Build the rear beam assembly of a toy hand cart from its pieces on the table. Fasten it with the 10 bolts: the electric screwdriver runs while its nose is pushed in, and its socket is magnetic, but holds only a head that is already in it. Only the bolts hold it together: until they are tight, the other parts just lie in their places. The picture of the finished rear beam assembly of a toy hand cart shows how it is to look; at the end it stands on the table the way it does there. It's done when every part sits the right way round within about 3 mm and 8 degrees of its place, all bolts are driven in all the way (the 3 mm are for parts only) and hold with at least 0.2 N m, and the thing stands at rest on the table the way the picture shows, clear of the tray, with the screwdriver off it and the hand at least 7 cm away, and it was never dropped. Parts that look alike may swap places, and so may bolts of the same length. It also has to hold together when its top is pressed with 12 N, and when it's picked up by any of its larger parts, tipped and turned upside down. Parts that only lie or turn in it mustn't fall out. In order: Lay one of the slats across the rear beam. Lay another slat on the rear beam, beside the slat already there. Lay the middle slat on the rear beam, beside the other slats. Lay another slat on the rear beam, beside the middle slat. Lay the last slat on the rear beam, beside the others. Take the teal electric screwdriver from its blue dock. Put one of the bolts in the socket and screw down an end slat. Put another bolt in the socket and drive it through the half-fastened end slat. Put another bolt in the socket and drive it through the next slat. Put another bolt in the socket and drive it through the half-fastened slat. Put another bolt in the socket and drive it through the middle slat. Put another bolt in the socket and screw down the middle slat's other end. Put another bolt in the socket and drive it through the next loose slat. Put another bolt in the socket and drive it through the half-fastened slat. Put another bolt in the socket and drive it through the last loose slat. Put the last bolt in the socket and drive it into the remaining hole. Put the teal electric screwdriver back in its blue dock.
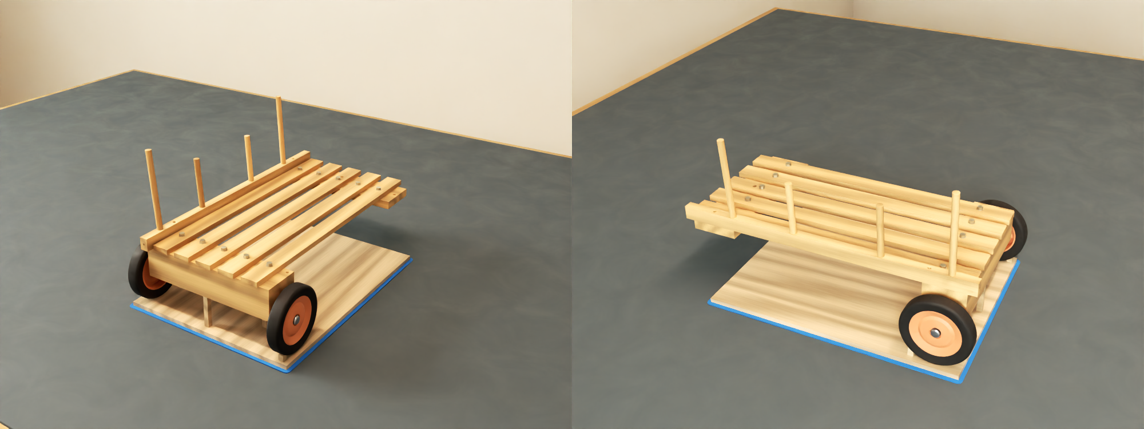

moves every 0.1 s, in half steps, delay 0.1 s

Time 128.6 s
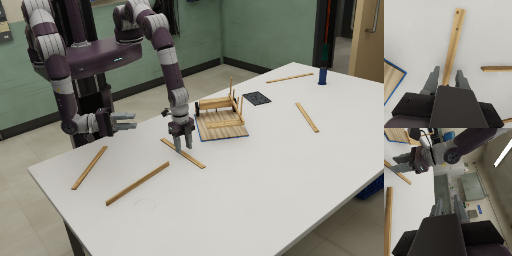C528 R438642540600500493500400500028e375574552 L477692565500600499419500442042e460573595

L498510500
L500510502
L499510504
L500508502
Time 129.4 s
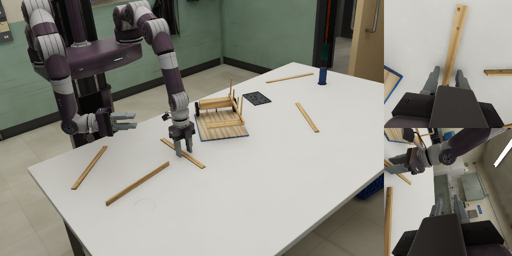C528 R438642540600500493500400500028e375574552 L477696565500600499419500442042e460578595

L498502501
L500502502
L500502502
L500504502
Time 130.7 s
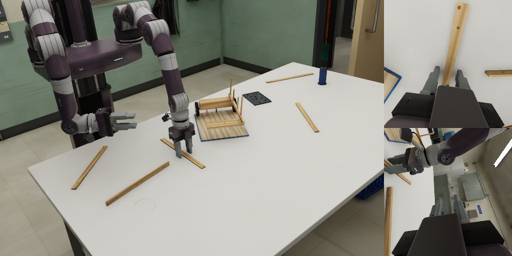C528 R438642540600500493500400500028e375574552 L476697565500600499419500442039e460579595

L500496502500500500496
hold
L500498502500500500496
hold
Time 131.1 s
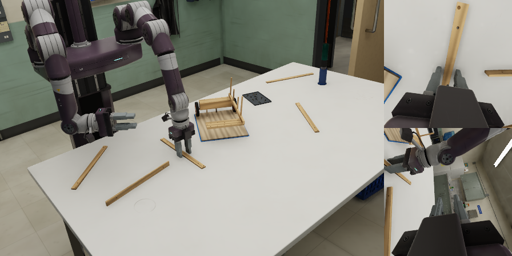C528 R438642540600500493500400500028e375574552 L476697565500600499419500442030e460579595

L500498500500500500496
hold
L500498502500500500496
hold
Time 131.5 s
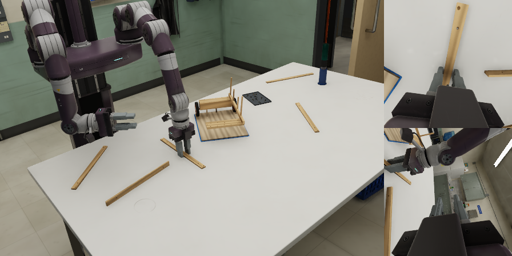C528 R438642540600500493500400500028e375574552 L476697565500600500419500442022e460579595

L500498502498500500496
hold
L500498502500500500496
hold
hold
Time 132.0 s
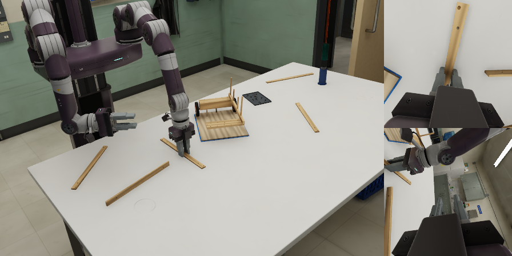C528 R438642540600500493500400500028e375574552 L476697565500600499419500442018e460579595

hold
L498496501
L498490500
L500484500
L500476502
L499478504
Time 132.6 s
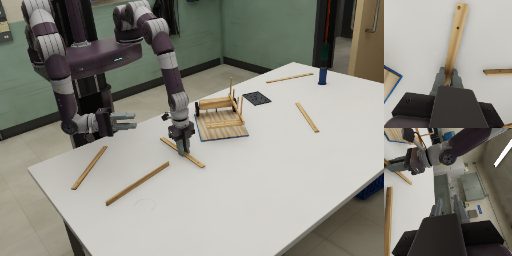C528 R438642540600500493500400500028e375574552 L476695565500600499419500442018e460577595

L500486502
hold
hold
hold
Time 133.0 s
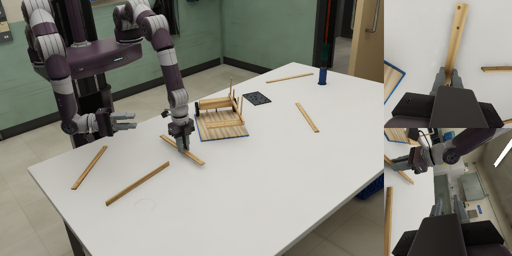C528 R438642540600500493500400500028e375574552 L476693565500600499419500442018e460574595

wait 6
L499490504
L499478506500502500500
L498462508500506500500
L496446509500508500500
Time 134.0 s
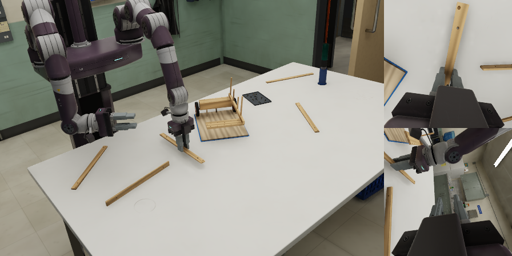C528 R438642540600500493500400500028e375574552 L476690566500600499418500443018e460572595

L495428513500512500500
L494412515502514500500
L491402519502516500500
L491400519501516502500
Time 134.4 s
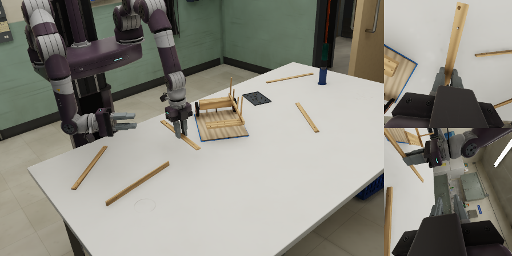C528 R438642540600500493500400500028e375575552 L475674568501600499413500450018e459558597

L492400517501516502500
L494402517502514500500
L496410518502514500500
L496426516502512500500
